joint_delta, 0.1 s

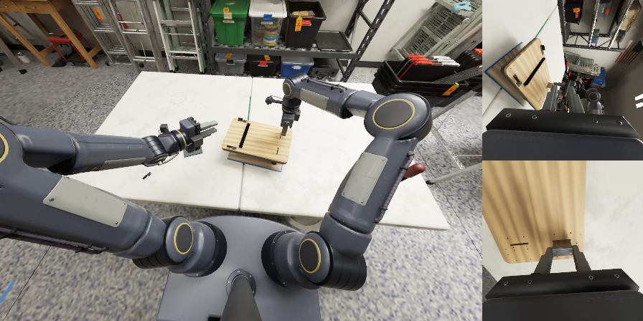R joints 3 48 26 74 -44 73 -46, 570 -144 136, 2 -6 -100, 98 -17 3, 38. L joints 10 6 -5 135 104 44 117, 447 149 254, 73 -63 -26, 20 -17 96, 21. Torso joints 455. Base. Camera 41 7 694, 52 5 -85, 10 -100 0

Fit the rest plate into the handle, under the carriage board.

R503508496507496486503462 L500500500500500501500500
